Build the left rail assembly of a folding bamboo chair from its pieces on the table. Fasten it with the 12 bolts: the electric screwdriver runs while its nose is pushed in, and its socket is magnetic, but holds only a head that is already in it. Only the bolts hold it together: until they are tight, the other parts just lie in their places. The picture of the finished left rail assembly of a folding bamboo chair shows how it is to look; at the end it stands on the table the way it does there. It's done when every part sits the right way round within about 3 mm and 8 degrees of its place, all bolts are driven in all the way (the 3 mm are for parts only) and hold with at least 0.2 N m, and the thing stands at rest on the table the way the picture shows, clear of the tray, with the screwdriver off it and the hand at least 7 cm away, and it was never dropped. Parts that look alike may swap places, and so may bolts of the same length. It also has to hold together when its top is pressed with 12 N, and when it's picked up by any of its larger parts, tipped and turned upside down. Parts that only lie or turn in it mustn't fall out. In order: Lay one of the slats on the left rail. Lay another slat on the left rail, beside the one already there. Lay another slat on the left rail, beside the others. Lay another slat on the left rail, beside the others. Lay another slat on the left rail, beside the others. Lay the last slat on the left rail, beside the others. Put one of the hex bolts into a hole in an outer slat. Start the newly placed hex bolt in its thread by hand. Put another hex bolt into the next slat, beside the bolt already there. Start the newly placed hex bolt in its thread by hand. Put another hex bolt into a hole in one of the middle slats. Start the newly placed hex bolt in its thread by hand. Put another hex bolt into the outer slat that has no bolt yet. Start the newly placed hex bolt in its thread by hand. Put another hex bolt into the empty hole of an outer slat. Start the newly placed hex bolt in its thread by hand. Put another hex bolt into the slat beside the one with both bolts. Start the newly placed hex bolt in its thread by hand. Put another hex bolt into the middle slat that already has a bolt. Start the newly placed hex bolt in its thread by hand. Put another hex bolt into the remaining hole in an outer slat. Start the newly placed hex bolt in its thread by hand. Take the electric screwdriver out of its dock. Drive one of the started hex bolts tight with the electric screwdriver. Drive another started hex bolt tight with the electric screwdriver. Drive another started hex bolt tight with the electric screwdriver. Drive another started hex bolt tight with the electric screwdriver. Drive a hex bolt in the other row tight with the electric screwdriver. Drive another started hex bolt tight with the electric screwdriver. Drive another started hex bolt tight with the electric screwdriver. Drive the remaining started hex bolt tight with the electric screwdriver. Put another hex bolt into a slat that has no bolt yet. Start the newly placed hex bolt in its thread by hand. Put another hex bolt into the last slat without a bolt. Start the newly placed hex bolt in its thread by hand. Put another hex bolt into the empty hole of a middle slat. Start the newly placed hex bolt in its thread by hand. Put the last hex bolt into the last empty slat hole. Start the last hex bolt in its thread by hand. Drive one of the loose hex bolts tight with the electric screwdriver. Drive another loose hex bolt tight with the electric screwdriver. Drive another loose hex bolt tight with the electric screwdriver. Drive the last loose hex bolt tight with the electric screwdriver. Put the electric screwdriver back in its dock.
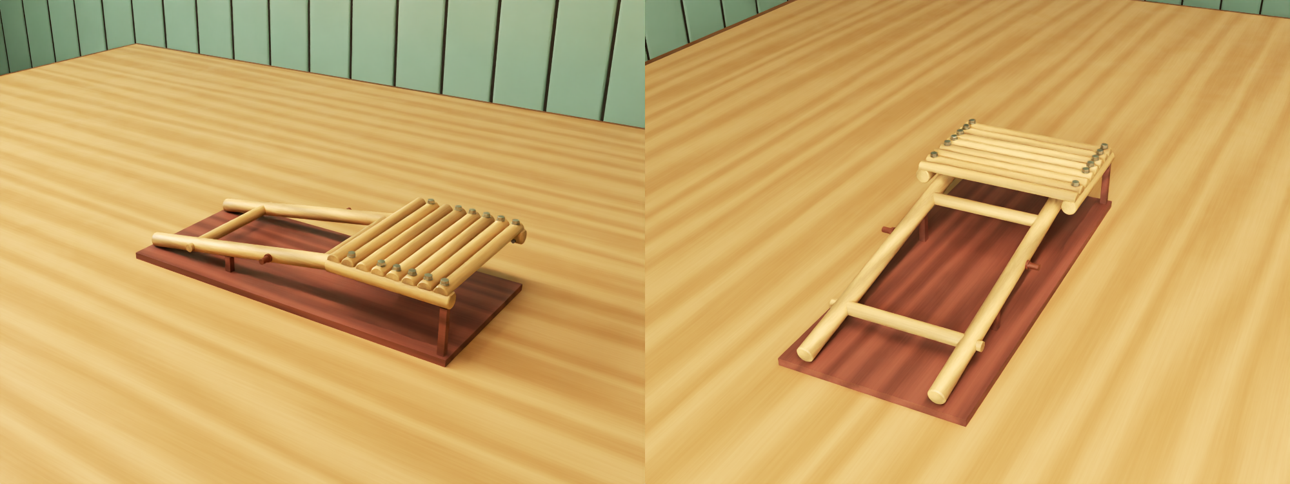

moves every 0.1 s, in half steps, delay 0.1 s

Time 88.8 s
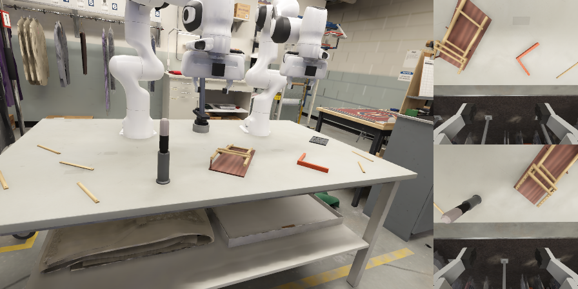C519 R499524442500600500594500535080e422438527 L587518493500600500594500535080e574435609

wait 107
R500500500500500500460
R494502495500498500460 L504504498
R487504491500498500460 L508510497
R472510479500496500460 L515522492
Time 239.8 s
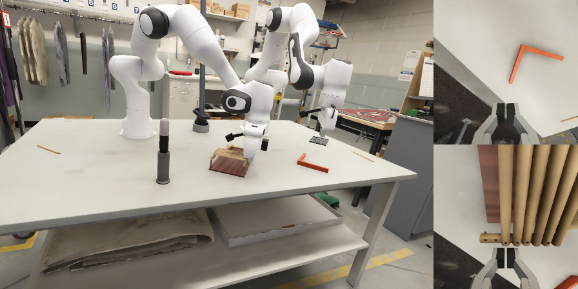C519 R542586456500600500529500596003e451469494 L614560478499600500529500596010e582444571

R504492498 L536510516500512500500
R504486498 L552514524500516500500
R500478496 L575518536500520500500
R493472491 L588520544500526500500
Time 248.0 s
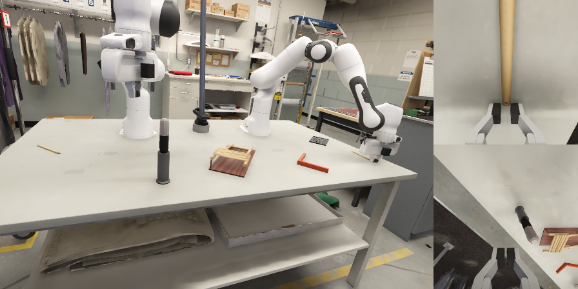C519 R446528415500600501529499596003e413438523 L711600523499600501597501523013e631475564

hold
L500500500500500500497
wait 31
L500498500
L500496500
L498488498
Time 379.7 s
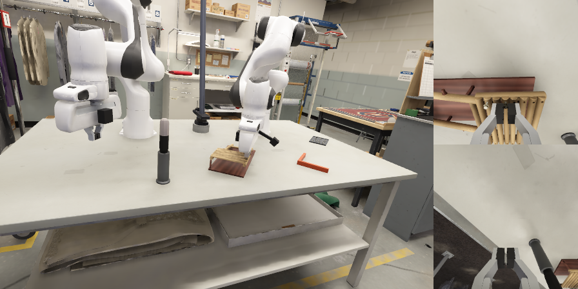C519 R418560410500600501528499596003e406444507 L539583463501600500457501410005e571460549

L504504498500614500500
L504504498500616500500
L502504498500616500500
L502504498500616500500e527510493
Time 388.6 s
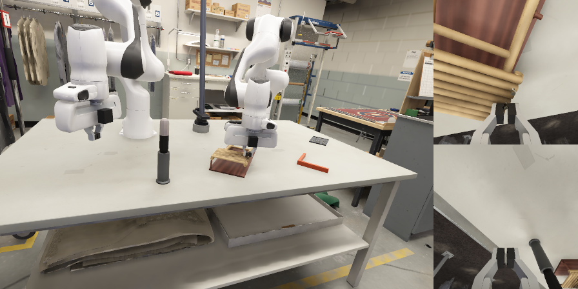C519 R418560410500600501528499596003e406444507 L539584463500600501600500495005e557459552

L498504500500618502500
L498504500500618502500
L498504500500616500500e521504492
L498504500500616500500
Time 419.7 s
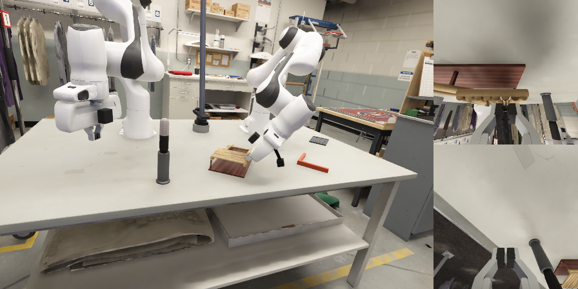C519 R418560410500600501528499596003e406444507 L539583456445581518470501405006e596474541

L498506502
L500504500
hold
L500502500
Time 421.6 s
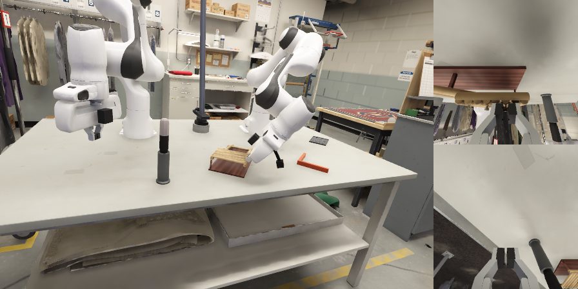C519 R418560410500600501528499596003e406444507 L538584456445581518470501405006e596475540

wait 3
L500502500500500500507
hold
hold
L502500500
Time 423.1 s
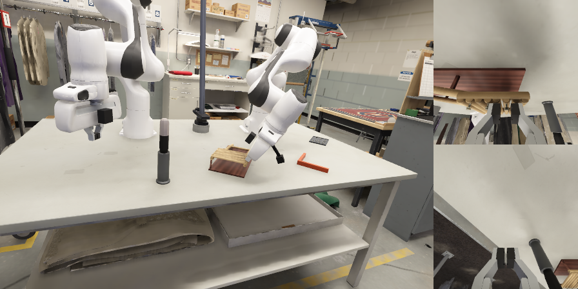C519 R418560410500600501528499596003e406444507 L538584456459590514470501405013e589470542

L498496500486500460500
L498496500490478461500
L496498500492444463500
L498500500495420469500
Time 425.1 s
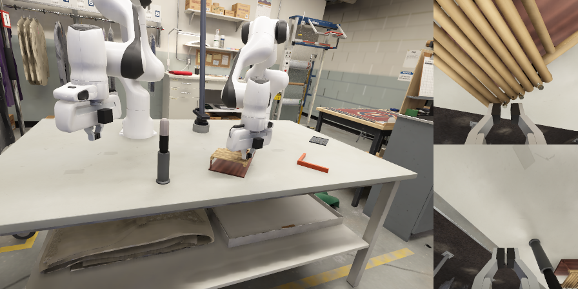C519 R418560410500600501528499596003e406444507 L538583456499600500575500566013e552463551

L496502500500414500500
L500502500500420500500
L500502500500432500500
L500500500500454500500
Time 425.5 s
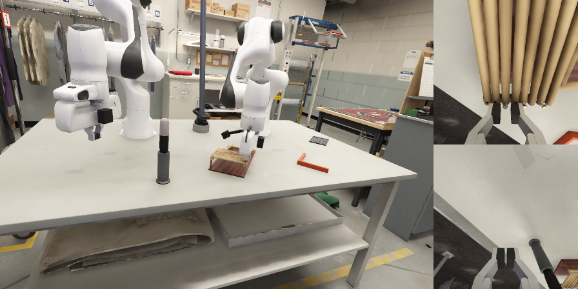C519 R418561410500600501528499596003e406444507 L538584456499600500522500597013e547464552

hold
hold
hold
hold
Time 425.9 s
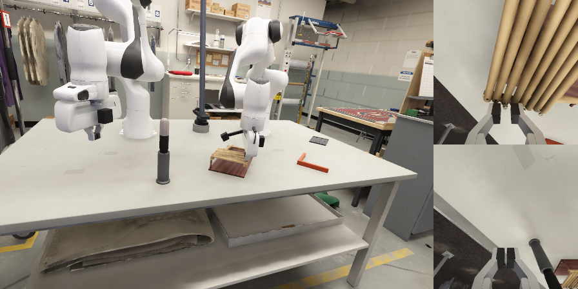C519 R418560410500600501528499596003e406444507 L537584456499600500502500600013e546464552

L500500500500500500500
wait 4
L500498500
hold
L498498500500500500497
L500500500500500500508
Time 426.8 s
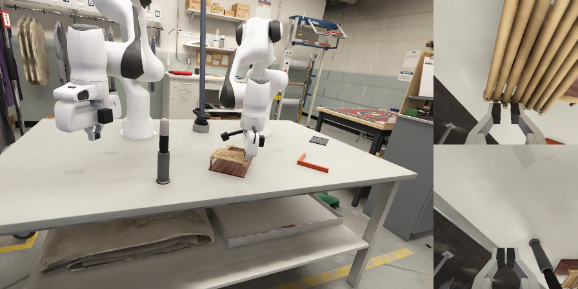C519 R418560410500600501528499596003e406444507 L538583456499600500502500600013e546464552

hold
L500502500500500500497
hold
L500500500
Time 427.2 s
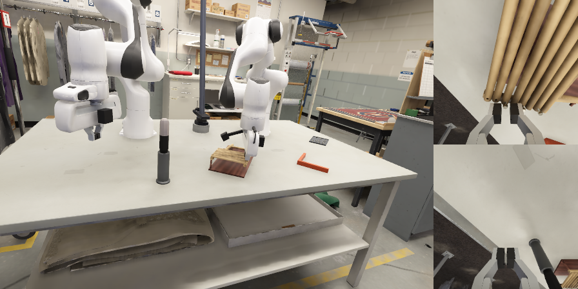C519 R418560410500600501528499596003e406444507 L537583456499600500502500600008e546464552

L500500500500500500497
hold
L500500500500512500500
L500502500500534500500
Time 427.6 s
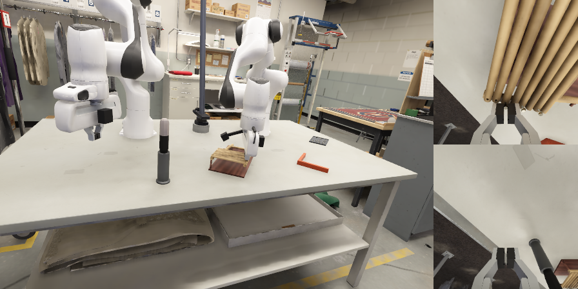C519 R418560410500600501528499596003e406444507 L537583456499600500502500600005e546464552

L500502500500562500500
L500502500500590500508
L500502500500608500500
L500502500500614500500
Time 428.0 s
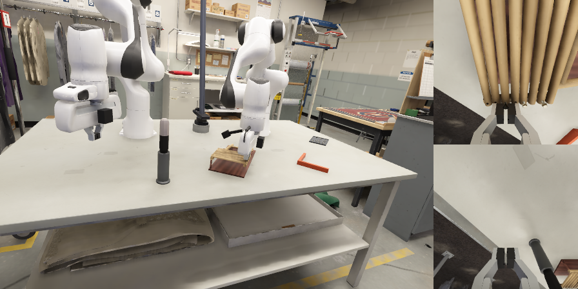C519 R418560410500600501528499596003e406444507 L537583456499600500544500590005e549464551

L500502500500614500500e521498492
L500504498500614500500
L500504500500614500500
L500504500500614500500
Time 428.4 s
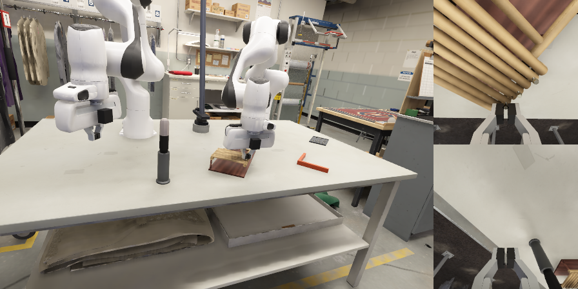C519 R418560410500600501528499596003e406444507 L537583456500600501596500527005e555463550

L502504500500614500500
L500504500500616500500
L500504500500616502500
L500504500500614502500
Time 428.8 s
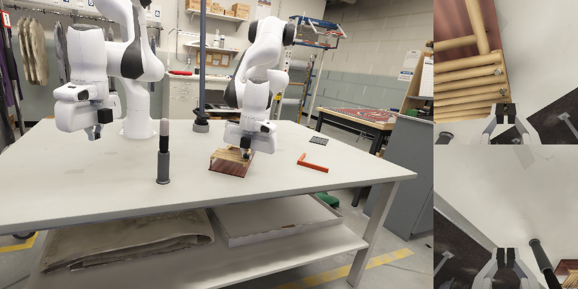C519 R418560410500600501528499596003e406444507 L537584456501600501583500445005e561463548

L500504500500614500500
L500504500500614500500
L500504500500614500500
L500504500502614500500
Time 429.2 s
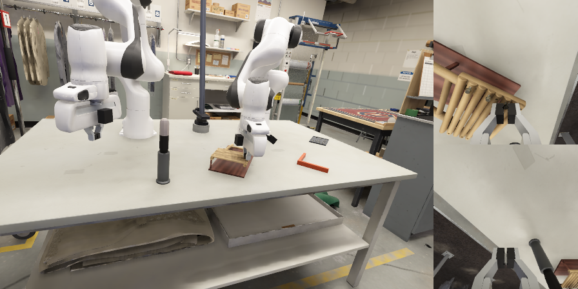C519 R418560410500600501528499596003e406444507 L537584456501600501513501401005e568463546

L500504500502616500500e525506493
L502504500500616500500
L502504500500614502500
L502504500500614500500
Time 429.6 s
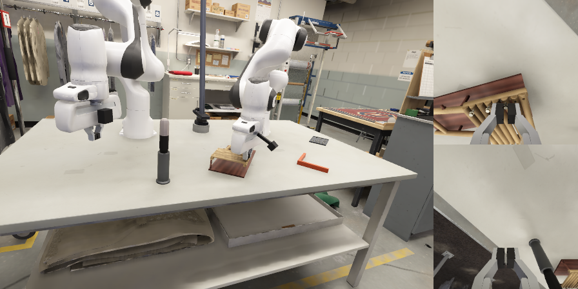C519 R418560410500600501528499596003e406444507 L537584456501600500434501425005e573464545

L502502500500614500500
L502502500500614500500
L502502500502614500500
L500504500502614500500
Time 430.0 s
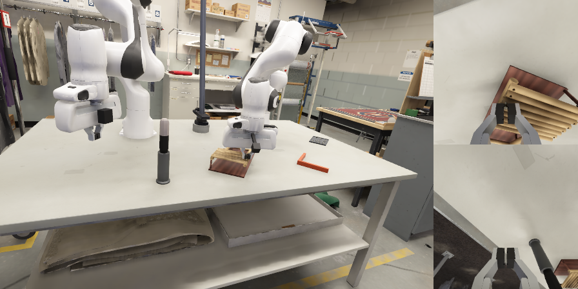C519 R418560410500600501528499596003e406444507 L537584456501600499400501500005e580466544

L500504500502604500500
L500504500500582500500
L502502500500552500500
L502500498500524500500
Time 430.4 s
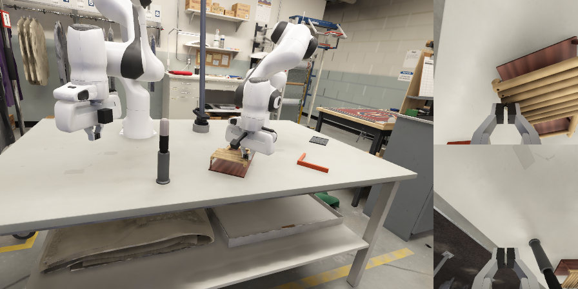C519 R418560410500600501528499596003e406444507 L537584456501600500423501564005e587468542

hold
L500498498
hold
hold
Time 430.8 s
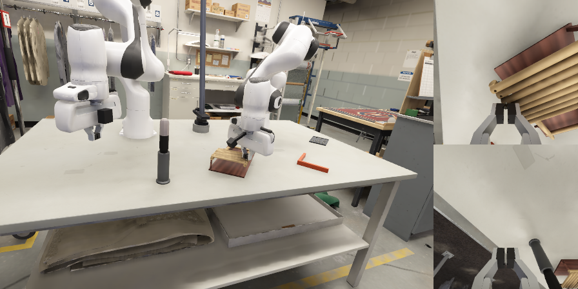C519 R418560410500600501528499596003e406444507 L538583456500600500435500576005e588469542

hold
L500496500
hold
L500498500
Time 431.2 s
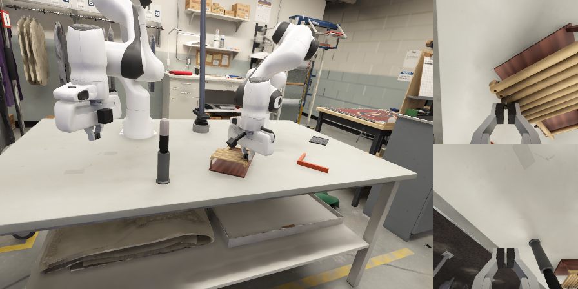C519 R418561410500600501528499596003e406444507 L538583456501600500435501576005e588469542

hold
hold
hold
hold
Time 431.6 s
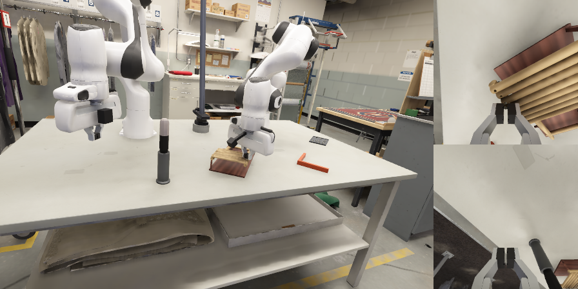C519 R418560410500600501528499596003e406444507 L538583456501600500435501576005e588469542

hold
hold
hold
hold
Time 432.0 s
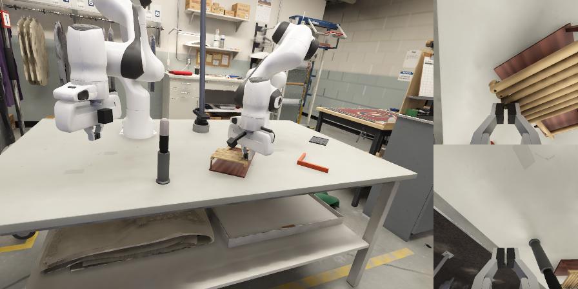C519 R418560410500600501528499596003e406444507 L538583456501600500435501576005e588469542

hold
hold
hold
L500498500
hold
hold
L500498500
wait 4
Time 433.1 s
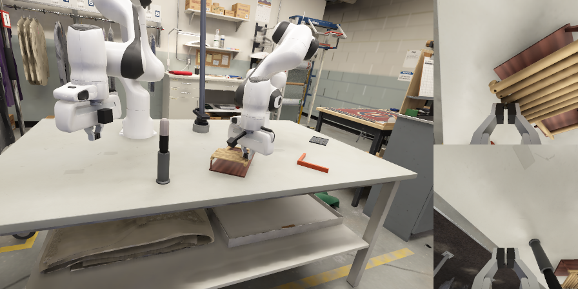C519 R418560410500600501528499596003e406444507 L538583456501600500435501576005e588468542

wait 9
L500500500
L498504500
L498504500500500500514
L498502500500500500508
hold
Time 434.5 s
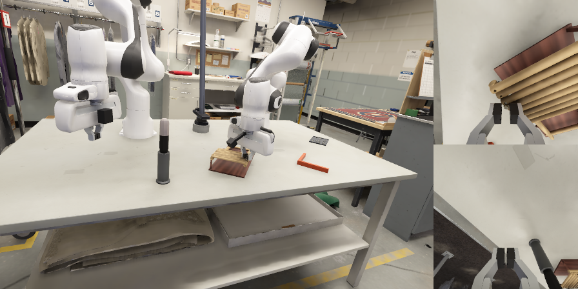C519 R418560410500600501528499596003e406444507 L538583456501600500435501576018e587469542

L500502500500500500497
hold
hold
hold
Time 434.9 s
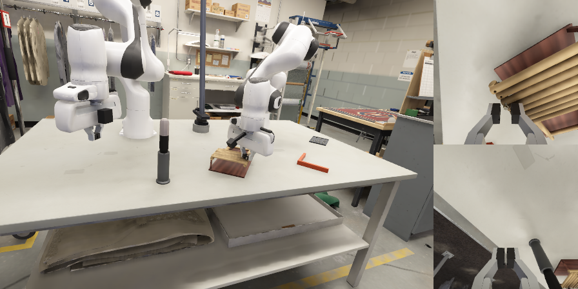C519 R418560410500600501528499596003e406444507 L537584456501600499435501576016e587469542

L500500500500500500497
hold
hold
hold
hold
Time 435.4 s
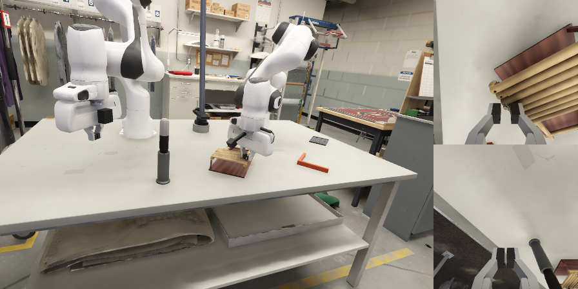C519 R418560410500600501528499596003e406444507 L537584456501600499435501576013e587469542

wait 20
L500498500
L500494500
L502486502
L504478502500498500509
L516468502500492502500
L530464503498484504500
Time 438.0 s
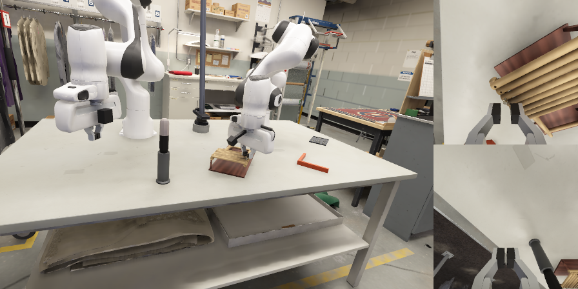C519 R418560410500600501528499596003e406444507 L538581456501600499434501575014e588467543

L550464505496474504500e510462535
L561468509495464506500
L582480509493452507500
L598494507491444507500
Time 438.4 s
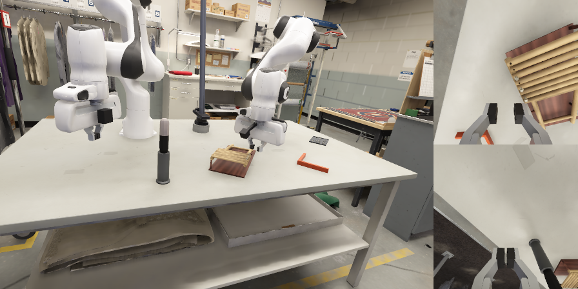C519 R418561410500600501528499596003e406444507 L547574458498600496422501563022e590460550

L604500509489440505500
L605498513487438505500
L604496521486438502500
L606498528486438500500
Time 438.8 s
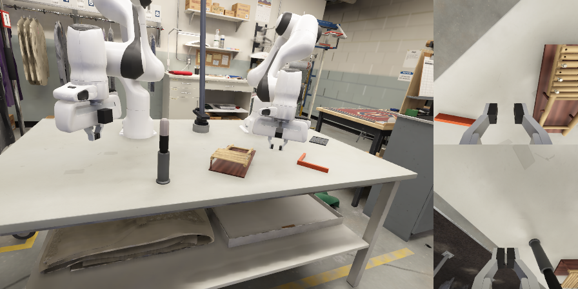C519 R418561410501600501528499596003e406444507 L567573460497599487403501524022e593454558

L601498531486438500500
L601498537488438499500
L598498543488438497500
L598500547488440495500
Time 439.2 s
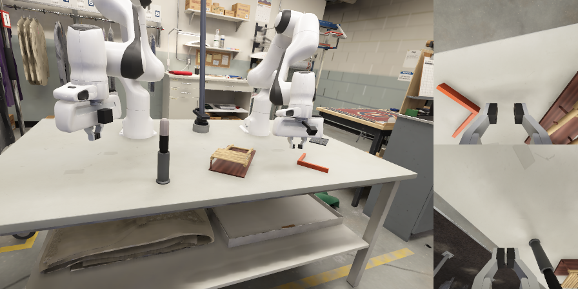C519 R418561410501600501528499596003e406444507 L589572467505597478403500478022e592449565

L597502553489440493500
L590500558489440491500
L585498566491440491500
L587494572491442491500
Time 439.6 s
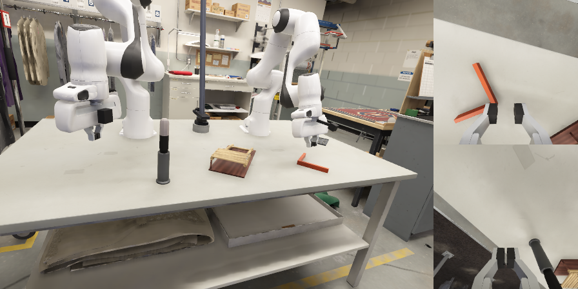C519 R418560410501600501528499596003e406444507 L609572478521595475422501438022e589446569

L584494577493444489500
L578496581495444489500
L570500582497446490500
L569500584497448490500
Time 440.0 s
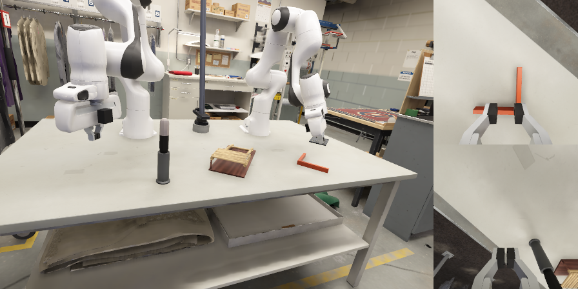C519 R418561410501600501528499596003e406444507 L625571495537591481454500411022e589442576

L563502587499448488500
L558504595499450488500
L554504598501452488500
L554502600501452490500
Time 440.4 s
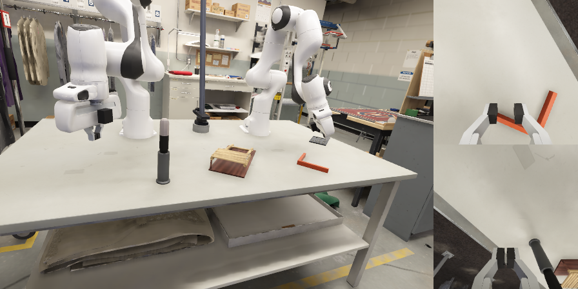C519 R418561410501600501528499596003e406444507 L638571513548587495490500400022e589440583

L549500602503454490500
L549498606503454490500
L547498606505456490500
L545500605505456490500
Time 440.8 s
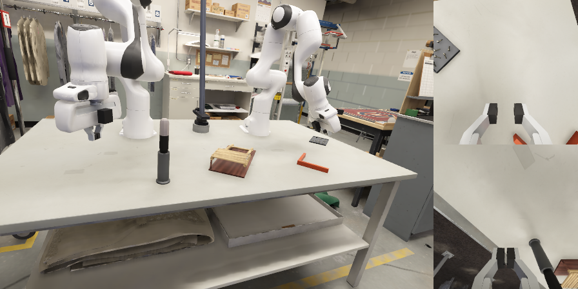C519 R418561410500600501528499596003e406444507 L648571535553584513524500403022e590438590

L541500607505456490500
L539500607507456493500
L537500607507458493500
L535502604507460493500
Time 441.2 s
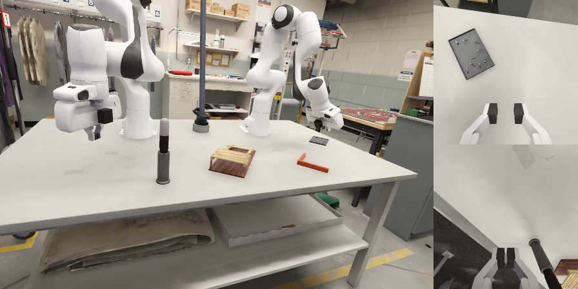C519 R418560410500600501528499596003e406444507 L657571557551580532553500415022e590437597

L533502604507460493500
L531500602507460495500
L529506600509460495500
L530520596509462495500
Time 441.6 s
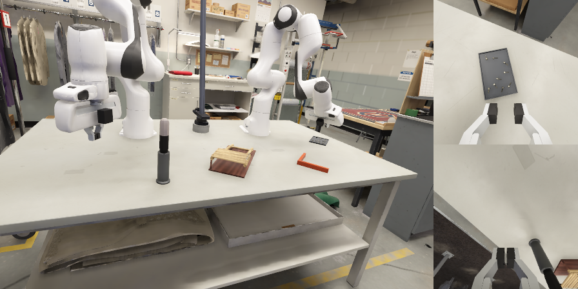C519 R418561410500600501528499596003e406444507 L663571579542576549575500434022e592437600

L527534589506466497500
L525544585506470497500
L523554571506476497500
L520564558506480499500e565546421
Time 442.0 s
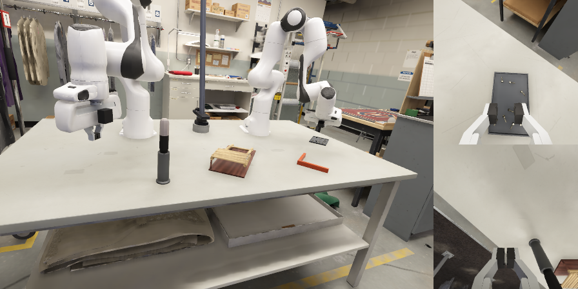C519 R418560410500600501528499596003e406444507 L669578598530573562590500456022e600440594

L516564542504486498500
L511554529502490498500
L506540517
L503526506500498500500
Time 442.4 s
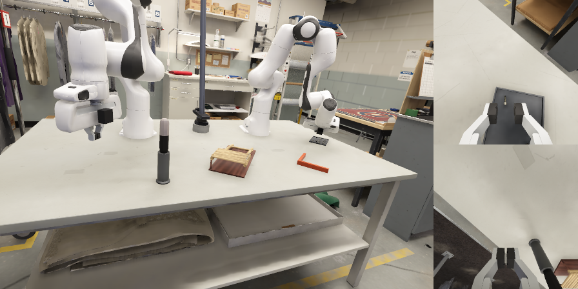C519 R418560410500600501528499596003e406444507 L672590608523570568594501467022e613450579

L502512502
L500504500
hold
hold
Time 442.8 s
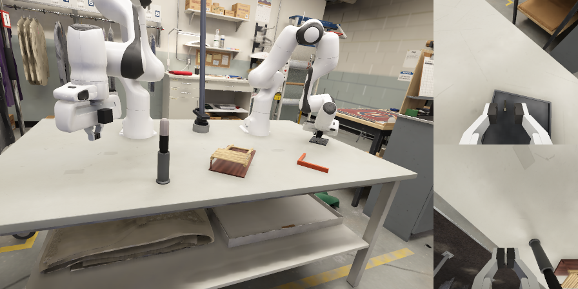C519 R418560410500600501528499596003e406444507 L672594609522570568595501468022e616453577

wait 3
L500500500500500500489
L498504500
L498508500
L498510500
L500508500500498500500
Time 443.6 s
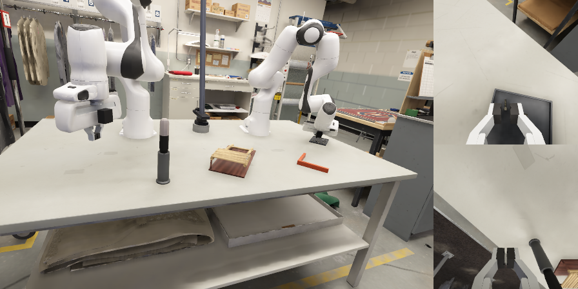C519 R418560410500600501528499596003e406444507 L672595609523570568595501468011e616453576

L500506500
L500506500
L500506500
L500504500
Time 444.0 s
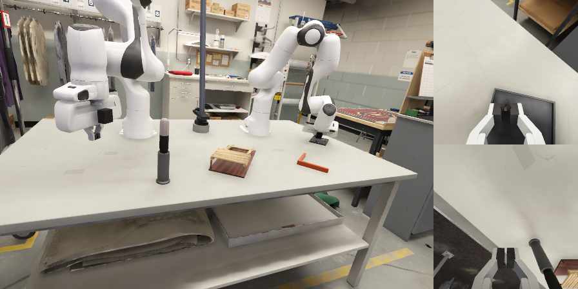C519 R418560410500600501528499596003e406444507 L672596609522570568595501469011e617455575

L500504500
L500504500
L500504500
hold
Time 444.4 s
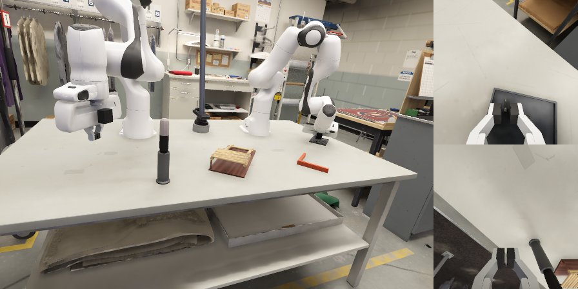C519 R418560410500600501528499596003e406444507 L672597609522570568595501469011e618455574

L498502500
L498504500
L500504500
hold
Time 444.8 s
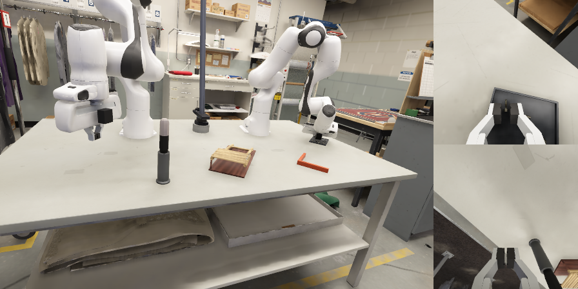C519 R418560410500600501528499596003e406444507 L672597609522570568595501469011e618456574

L500500500
hold
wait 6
L502500500500498500497
hold
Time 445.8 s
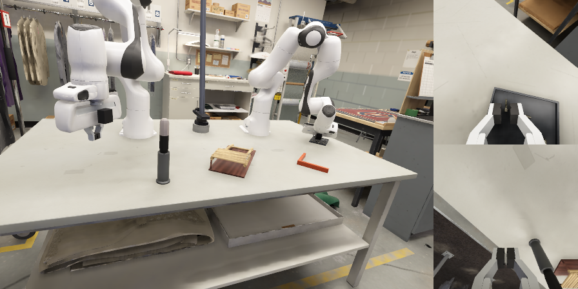C519 R418560410500600501528499596003e406444507 L672598609522570568595501469011e618456574

L500500500500500500497
L500500500500500500497
L500500500
hold
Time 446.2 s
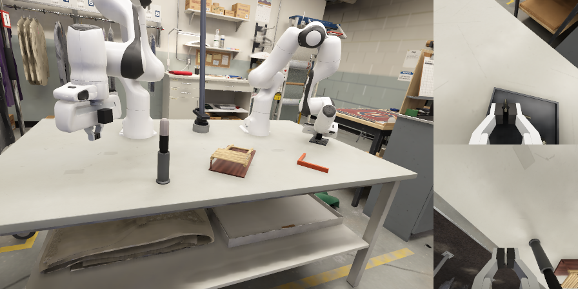C519 R418560410500600501528499596003e406444507 L672598609521570568595501469007e618456574

hold
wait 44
L500496500
L498492500
L496482496500502500500
